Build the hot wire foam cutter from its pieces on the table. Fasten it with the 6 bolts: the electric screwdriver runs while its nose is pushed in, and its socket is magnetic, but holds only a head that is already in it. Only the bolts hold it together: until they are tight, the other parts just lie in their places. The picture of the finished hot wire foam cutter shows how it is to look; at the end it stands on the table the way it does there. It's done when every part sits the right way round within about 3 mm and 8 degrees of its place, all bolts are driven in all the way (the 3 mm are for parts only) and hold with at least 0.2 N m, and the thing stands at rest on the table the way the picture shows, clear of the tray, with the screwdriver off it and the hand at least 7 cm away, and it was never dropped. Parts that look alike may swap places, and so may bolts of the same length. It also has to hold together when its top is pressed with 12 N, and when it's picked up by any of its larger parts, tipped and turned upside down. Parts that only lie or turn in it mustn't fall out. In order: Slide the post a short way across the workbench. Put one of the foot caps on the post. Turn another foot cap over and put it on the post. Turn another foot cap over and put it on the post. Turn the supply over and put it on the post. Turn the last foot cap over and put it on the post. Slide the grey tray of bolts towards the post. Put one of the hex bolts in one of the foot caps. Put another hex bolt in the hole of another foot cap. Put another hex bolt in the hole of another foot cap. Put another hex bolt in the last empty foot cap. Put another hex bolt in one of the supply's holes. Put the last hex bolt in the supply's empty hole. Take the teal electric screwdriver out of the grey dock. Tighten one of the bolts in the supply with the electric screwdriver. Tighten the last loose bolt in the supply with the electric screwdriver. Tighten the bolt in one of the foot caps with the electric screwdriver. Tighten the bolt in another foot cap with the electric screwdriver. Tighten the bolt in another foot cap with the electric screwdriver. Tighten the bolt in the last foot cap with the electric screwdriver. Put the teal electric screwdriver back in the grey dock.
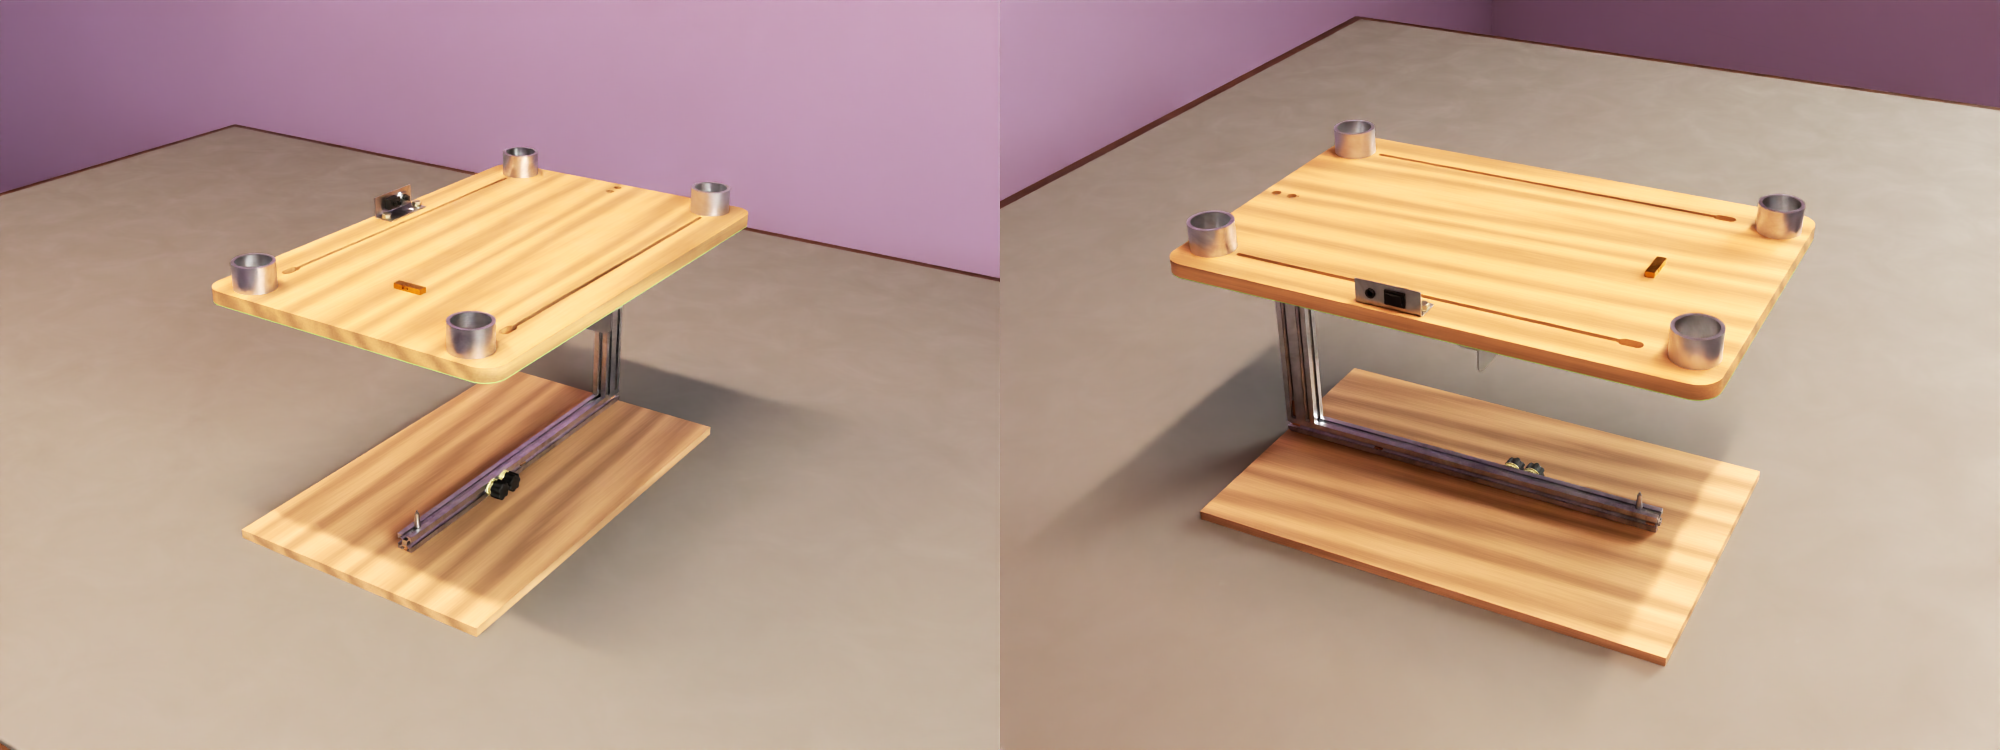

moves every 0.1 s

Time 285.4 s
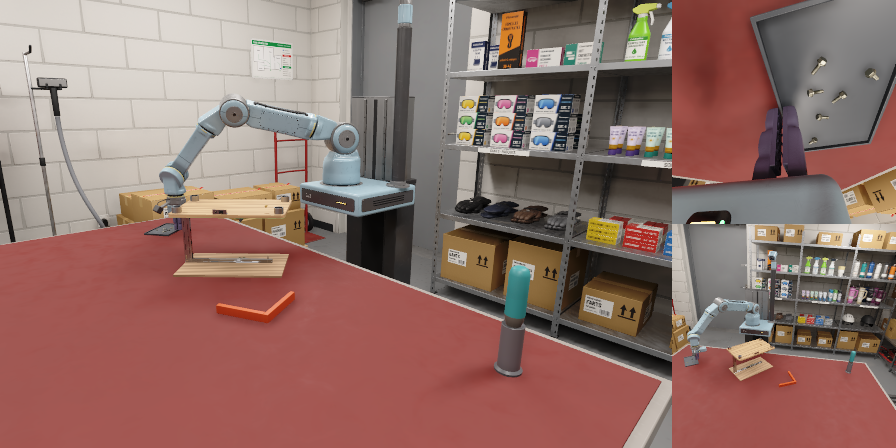C515 R353614646499600500402499518003e411505643

R509501498
R510501497
R510501497
R510501498
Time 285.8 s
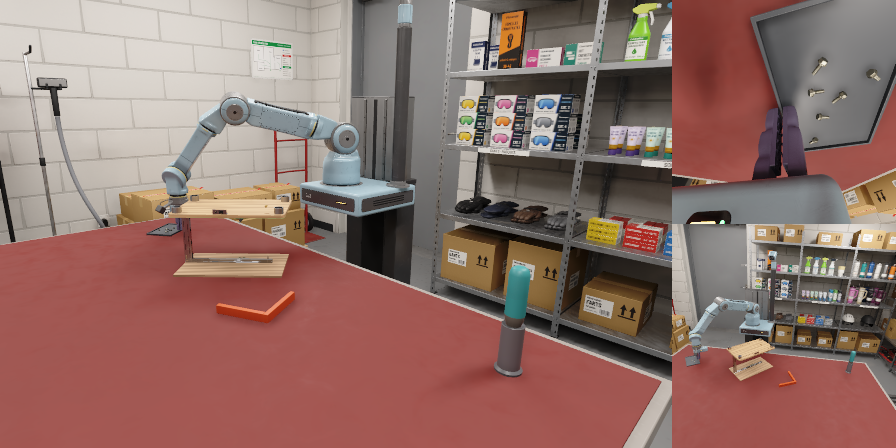C515 R356614646499600500402499519003e412503643

R509501498
R509501498
R509501498
R510501499
